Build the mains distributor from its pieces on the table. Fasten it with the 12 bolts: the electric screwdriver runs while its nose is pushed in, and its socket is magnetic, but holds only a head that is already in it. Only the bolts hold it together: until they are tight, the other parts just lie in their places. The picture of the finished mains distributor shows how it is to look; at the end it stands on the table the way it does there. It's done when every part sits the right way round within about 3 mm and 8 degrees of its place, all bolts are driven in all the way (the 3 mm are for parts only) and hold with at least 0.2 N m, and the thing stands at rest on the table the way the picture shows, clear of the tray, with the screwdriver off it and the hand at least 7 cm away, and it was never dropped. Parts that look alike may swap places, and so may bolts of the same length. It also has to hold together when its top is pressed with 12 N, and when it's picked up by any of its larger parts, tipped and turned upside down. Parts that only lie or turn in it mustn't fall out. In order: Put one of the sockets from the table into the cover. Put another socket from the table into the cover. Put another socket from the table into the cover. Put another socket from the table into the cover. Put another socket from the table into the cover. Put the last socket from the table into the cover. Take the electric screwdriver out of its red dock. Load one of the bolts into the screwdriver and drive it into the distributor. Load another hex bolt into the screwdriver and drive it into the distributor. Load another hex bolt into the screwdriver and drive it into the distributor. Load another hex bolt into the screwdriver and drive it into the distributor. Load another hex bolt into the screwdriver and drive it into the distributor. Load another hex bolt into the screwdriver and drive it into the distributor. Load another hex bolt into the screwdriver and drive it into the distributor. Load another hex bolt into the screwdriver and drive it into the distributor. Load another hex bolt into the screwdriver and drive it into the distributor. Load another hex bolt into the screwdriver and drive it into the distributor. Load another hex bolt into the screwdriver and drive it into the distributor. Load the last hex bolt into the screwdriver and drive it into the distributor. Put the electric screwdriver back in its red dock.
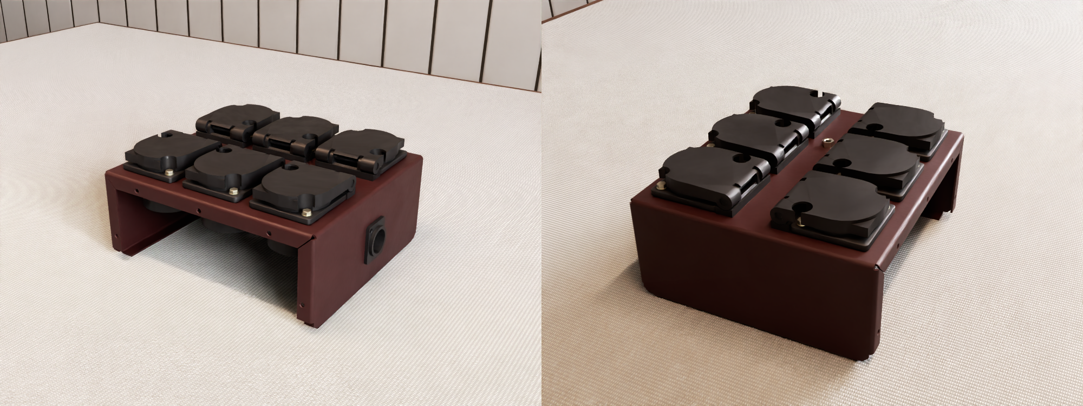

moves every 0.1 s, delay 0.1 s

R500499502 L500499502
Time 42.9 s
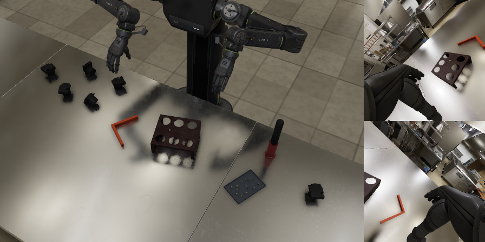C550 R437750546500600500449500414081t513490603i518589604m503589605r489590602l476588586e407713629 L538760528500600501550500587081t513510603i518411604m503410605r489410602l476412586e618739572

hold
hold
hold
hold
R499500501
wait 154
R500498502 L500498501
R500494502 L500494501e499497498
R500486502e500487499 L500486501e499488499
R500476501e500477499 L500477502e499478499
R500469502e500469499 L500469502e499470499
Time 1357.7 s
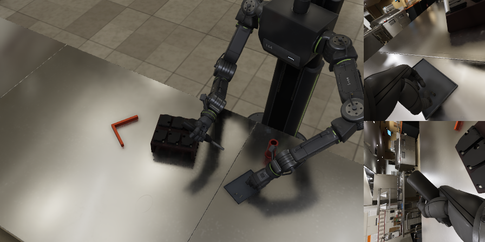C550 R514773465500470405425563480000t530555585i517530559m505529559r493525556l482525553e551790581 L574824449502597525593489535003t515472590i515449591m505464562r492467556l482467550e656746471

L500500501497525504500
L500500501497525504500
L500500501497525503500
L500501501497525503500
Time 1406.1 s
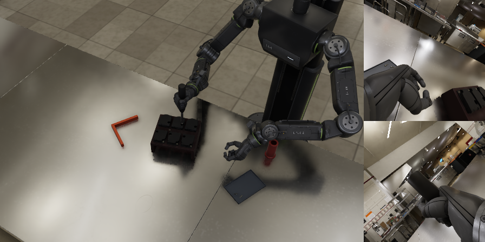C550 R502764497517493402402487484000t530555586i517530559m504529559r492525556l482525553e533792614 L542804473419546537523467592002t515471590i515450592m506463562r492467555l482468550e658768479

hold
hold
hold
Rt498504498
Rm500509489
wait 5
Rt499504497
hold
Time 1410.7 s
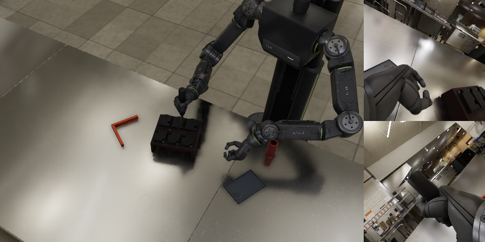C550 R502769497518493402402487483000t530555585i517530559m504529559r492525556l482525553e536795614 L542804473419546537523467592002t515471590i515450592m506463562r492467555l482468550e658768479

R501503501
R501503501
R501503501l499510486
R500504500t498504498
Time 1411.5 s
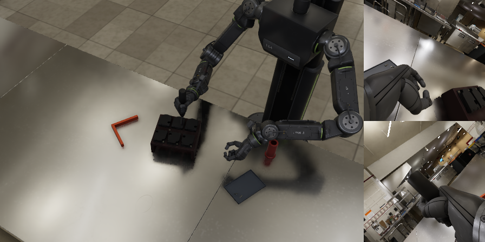C550 R503771497518494402402486483000t530555586i517530559m505529559r493525556l482525553e537795613 L543804473419546537523467592002t515471590i515450592m506463562r492467555l482468550e658768479

hold
hold
hold
Rm499509489
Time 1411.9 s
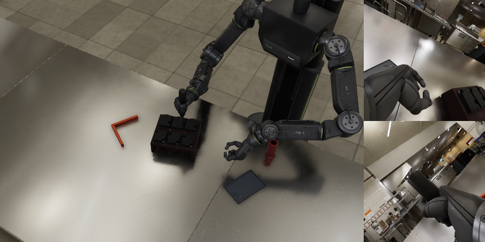C550 R503771497518494402402486483000t530555586i517530559m505529559r493525556l482525553e537795613 L543804473419546537523467592002t515471590i515450592m506463562r492467555l482468550e658768479

R500502501
Rl499509485
hold
R500502501
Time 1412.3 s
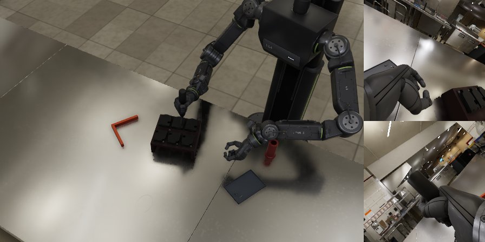C550 R503771497518494402402486483000t530555586i517530559m505529559r493525556l482525553e537795613 L543804473419546537523467592002t515471590i515450592m506463562r492467555l482468550e658768479

hold
hold
R500502501
R500503501
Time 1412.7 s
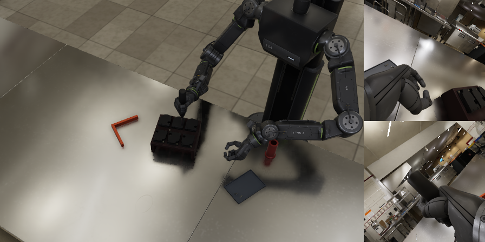C550 R503771497518494402402486483000t530555586i517530559m505529559r493525556l482525553e537795613 L543804473419546537523467592002t515471590i515450592m506463562r492467555l482468550e658768479

hold
hold
hold
Rr498511487
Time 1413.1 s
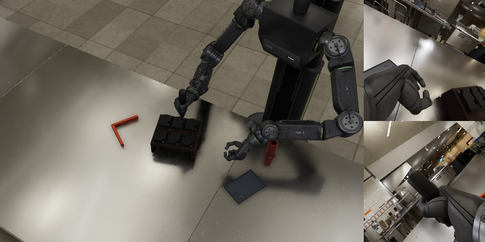C550 R503771497518494402402486483000t530555586i517530559m505529559r493525556l482525553e537795613 L543804473419546537523467592002t515471590i515450592m506463562r492467555l482468550e658768479

R500503501
hold
hold
Rt499504498
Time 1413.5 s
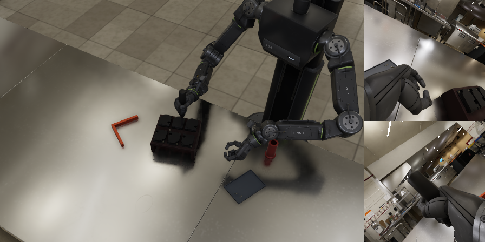C550 R503772497518494402402486483000t530555586i517530559m505529559r492525556l482525553e537795613 L543804473419546537523467592002t515471590i515450592m506463562r492467555l482468550e658768479

hold
Rl499510484
hold
hold
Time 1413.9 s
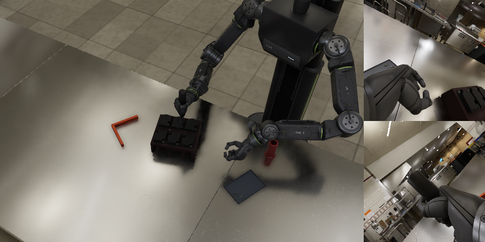C550 R503772497518494402402486483000t530555586i517530559m505529559r492525556l482525553e538795613 L543804473419546537523467592002t515471590i515450592m506463562r492467555l482468550e658768479

Rr499512488
R500502501m500509490
hold
R500503501
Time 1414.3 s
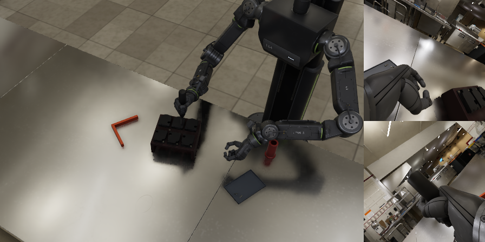C550 R502772497518494402402486483000t530555586i517530559m505529559r493525556l482525553e538795613 L543804473419546537523467592002t515471590i515450592m506463562r492467555l482468550e658768479

Rt498504497l500510485
hold
hold
R500503502
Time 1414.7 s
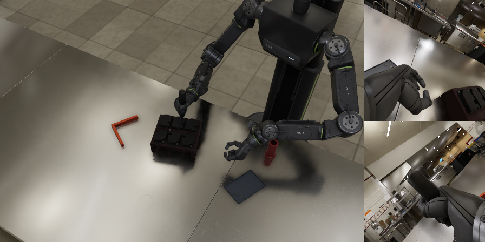C550 R502772497518494402402486483000t530555585i517530559m505529559r493525556l482525553e538795613 L543804473419546537523467592002t515471590i515450592m506463562r492467555l482468550e658768479

hold
Ri501508488
hold
hold
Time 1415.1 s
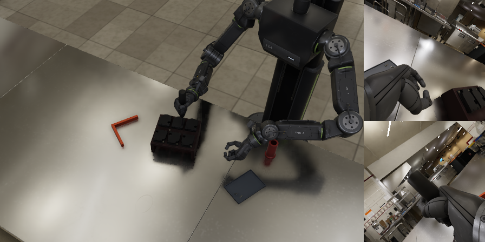C550 R502772497518494402402486483000t530555585i517530559m505529559r493525556l482525553e538795613 L543804473419546537523467592002t515471590i515450592m506463562r492467555l482468550e658768479

Rl499510485
hold
hold
Rt498503499
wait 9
Rl498510485
hold
hold
hold
Rt499503497l499510485
hold
hold
hold
hold
Rt498503499
hold
hold
hold
Rl500510485
Rr498512488
hold
hold
hold
Rl499510485
hold
Rm499509490
hold
Rt499503499
R500502501 L500500500500500499500
R500500501 L501501497499500497500
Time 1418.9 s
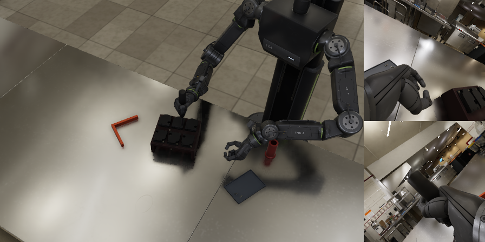C550 R502772497518494402402486483000t530555586i516530559m504529559r492525556l482525553e538796613 L543804473419546537523467592002t515471590i515450592m506463562r492467555l482468550e658768479

R500497501e497498499 L503503492498499493500
R500494501 L505506486495498488500
R501491501 L508508480493498484500
R501484501t499504497 L510510476492497481500
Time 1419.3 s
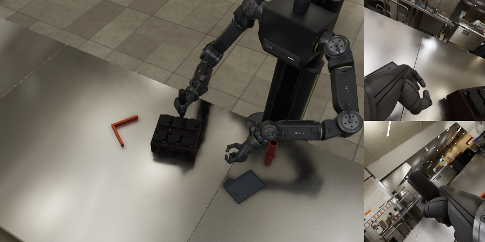C550 R502771497518494402402487483000t530554586i516530559m504529559r492525556l482525553e537795614 L544805469423554534519468593002t515471590i515450592m506463562r492467555l482468550e657767478

R502476500500500499500m500509489 L512510474491497479500
R505477492499500493500 L513510473491497478500
R507482484498500487500 L513511472491497477500
R509490476497500481500e503496472 L512512471491497477500t500498499i500502499m500500499r500499499l501499499
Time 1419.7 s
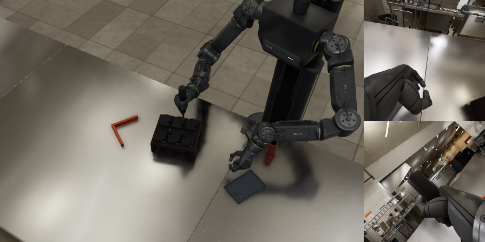C550 R503765496517492402402491484000t530555585i516530559m504529559r492525556l482525553e534792613 L548810460437574526509474596002t515471590i515450592m506463562r492467555l482468550e653763476

R510496472497500478500r499512488 L512513472490497477500m500500498r500500498l501499498
R512500470496500476500m500509490 L511512472490496477500m500500497r500500498e473490500
R512502469496500476500t498504498 L510512473490496477500t500500501i500500501m500500502r500500501l500500501
R513506469496500475500 L510512473490496477500t500501501i500499501m500500502
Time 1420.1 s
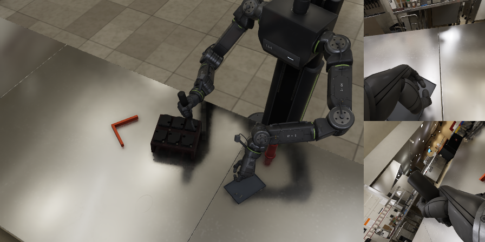C550 R506763486514483402403515483000t530555585i516530559m504529559r493525556l482525553e536792603 L552815450458590515500483599000t515470589i515451591m506463560r492466553l483467548e647759476

R512510470497501475500 L510513473490497478500
R513513470497501475500l499510485 L509515475491497479500
R513516470497501476500m501509490 L508516478492497481500
R512516471496500477500 L506518485494498487500
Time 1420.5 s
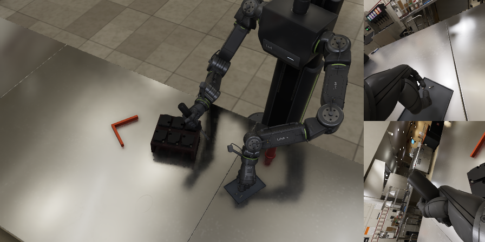C550 R510767475508475403411541482000t530555585i516530559m504529559r493525556l482525553e544793591 L556820440482598505494494600001t515471590i515450592m506463562r492466555l482467550e637758477

R511516474497500479500i502507488e516493474 L504518491496499493500
R509512480498500483500t498503498 L503513497
R507508486499500488500e502492487 L501506500
R504503493499500493500m500509490
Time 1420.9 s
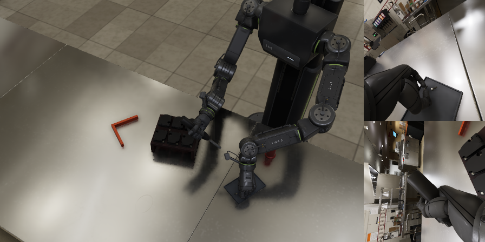C550 R513772467501470405422560480000t530555585i517530559m505529559r493525556l482525553e551792582 L557826437491600500492499600001t515471590i515450592m506463562r492466555l482467550e631760480

hold
Rm499509490
R500499501
R500499501501500500500
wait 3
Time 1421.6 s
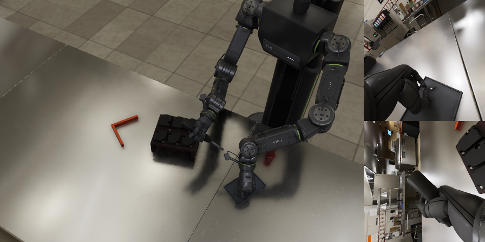C550 R513773465500469405425563480000t530555585i517530559m504529559r493525556l482525553e552790581 L557826437490600500492499600001t515471590i515450592m506463562r492466555l482467550e631760480

Rt499503498
Ri501508488
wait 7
Rt498504498
L497500502499500499500
L492501502499501499500
L489503502
L489504502500502500500
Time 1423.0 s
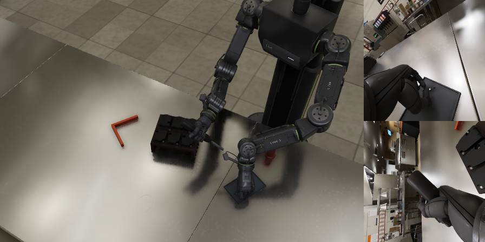C550 R513773465500469405425563480000t530555585i517530559m504529559r493525556l482525553e552790581 L556827437491600500493500600001t515471590i515450592m506463562r492466555l482467550e630760480

L493506501
L496506501
L499506501
Rm500509489
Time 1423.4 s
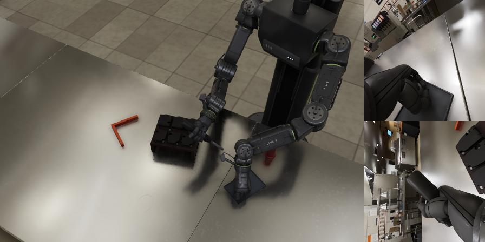C550 R513773465500469405425563480000t530555585i517530559m504529559r493525556l482525553e552790581 L553829437491600500494499600001t515471590i515450592m506463562r492466555l482467550e626761482

L500502502
L500502502
hold
hold
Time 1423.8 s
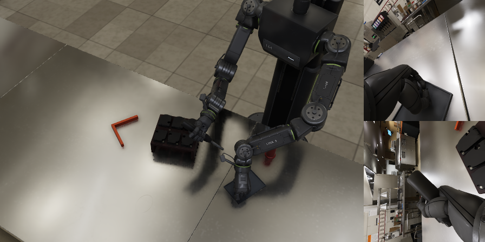C550 R513773465500469405425563480000t530555585i517530559m505529559r493525556l482525553e552790581 L553830437491600500494500600001t515471590i515450591m506463562r492466555l482467550e625762483

hold
Rr498511487
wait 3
Rr499512488
Rt499503499 Li499500501
Rm500509490 L500501501
L500500501t500499500i500501501
Lt500495500i501505500
hold
Li501505499
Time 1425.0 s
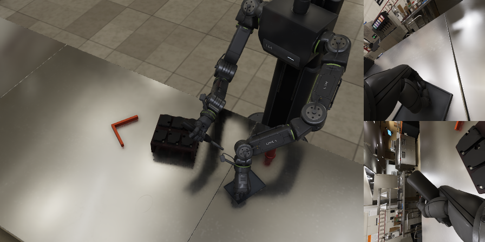C550 R513773465500469405425563480000t530555586i517530559m505529559r492525556l482525553e552790580 L553830437491600499494500600000t515468590i516453592m506463562r492466555l482467550e625762483

Rt498504497 Lt500497500i500504500
Lt500500499i500501499
Lt501497498i501503498m500500499r500500499l500500499
Lm500500497r500500498l500500498
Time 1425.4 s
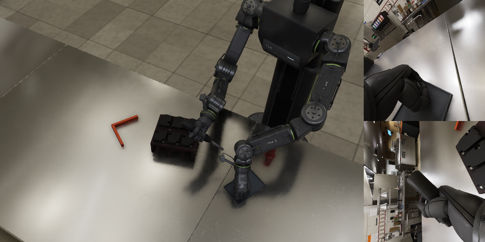C550 R513773465500469405425563480000t530555585i517530559m505529559r492525556l482525553e552790581 L553830437491600500494500600000t514467590i516456591m506463562r492466555l482467550e625762483

Li501504498r500500497
Lm500500497l500500498
Lt500496498m500500497r500500498l500500498
Lt500495498i500504498r500500498
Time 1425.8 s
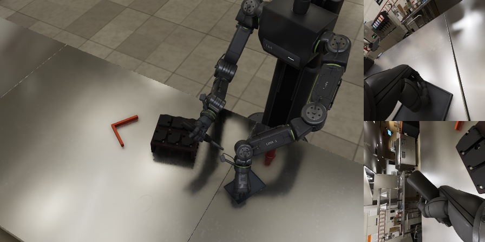C550 R513773465500469405425563480000t530555585i517530559m505529559r492525556l482525553e552790581 L553830437491600500494500600000t515467590i516456591m506463558r492466552l482467547e625762483

Rl498510485 Lt501494497i501505497m500500497r500500498l500499498
Lt501495497r500500498
Lt501496498i501504498m500500498r500500498l500499498
Rl499510485 L500499502t500497498i500503498m500499498
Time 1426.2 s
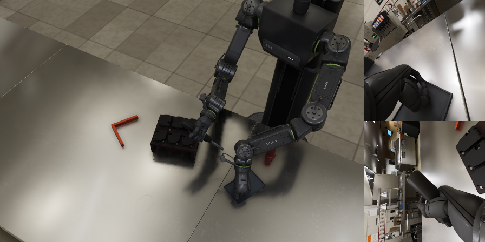C550 R513773465500469405425563480000t530555585i517530559m505529559r492525556l482525553e552790581 L553830437491600500494500600000t515467590i517456591m506463555r492466550l482466545e625762483

L500497502i499503499r499499499
L501495502t500497499i499502499m500499500
L501493501i500502499m500500501
L501492501m500501502r500499501l500500501
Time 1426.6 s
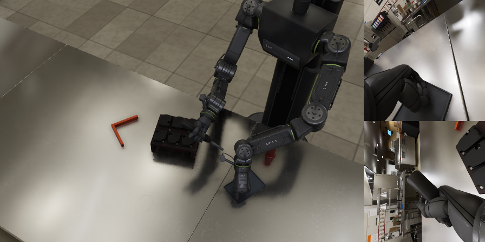C550 R513773465500469405425563480000t530555585i517530559m505529559r492525556l482525553e552790581 L553829437491600500494500600000t515467590i516456591m506462554r491465548l482465544e625762483

Lt500498499
Rt498503499l500510485 L500496501m500500502r500500501
hold
Lr500500501l501501501
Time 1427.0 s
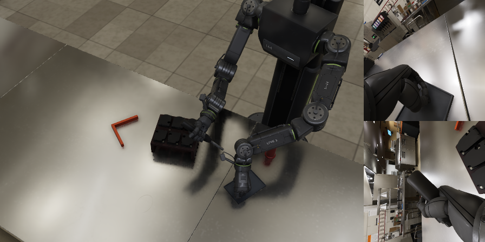C550 R513773465500469405425563480000t530555586i517530559m505529559r493525556l482525553e552790581 L553828437491600500494500600000t514466590i516456591m506463556r491465550l482465545e626761482

hold
hold
Rt499503498l499510485
hold
hold
Lm500500501
hold
hold
Li500502499
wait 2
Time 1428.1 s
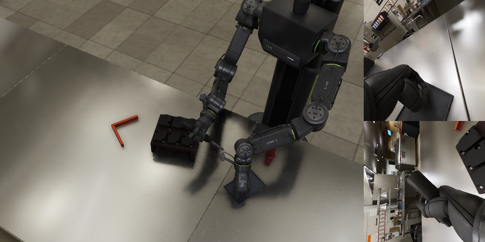C550 R513773465500469405425563480000t530555586i517530559m505529559r493525556l482525553e552790581 L553828437491600500494500600000t514466590i516456592m506463557r492465550l482466546e626761482

Rt498504498
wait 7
Rt499504497
hold
hold
hold
Rt498503498
Rr499512489
Lt501499499
hold
hold
Lt500498499
